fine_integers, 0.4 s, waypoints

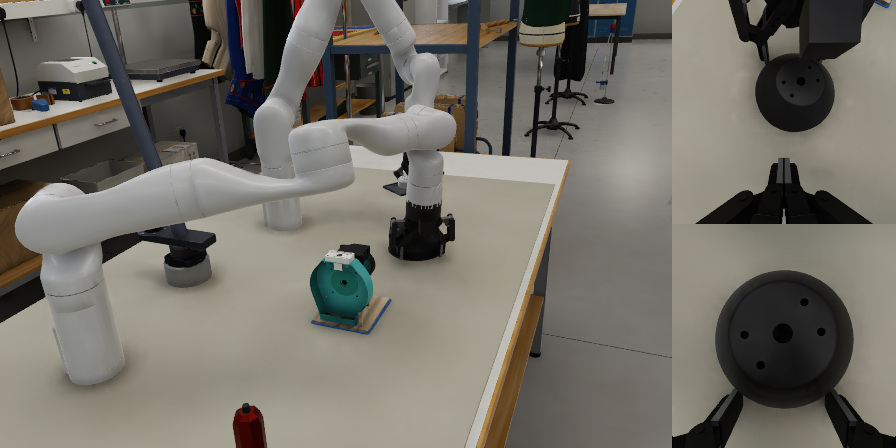R 464 243 22, -11 17 -98, 88 48 -1, 81. L 410 396 88, 6 -24 -97, -90 -44 5, 0. Camera 821 -890 605, -41 82 -39, 90 42 -6
46433,24266,2198,-15089,-25417,-1398,8067,40957,39641,8822,25175,-15523,2664,0

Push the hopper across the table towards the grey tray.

46763,23934,5224,-15120,-25418,-1466,8050,40948,39653,8823,25176,-15516,2673,0
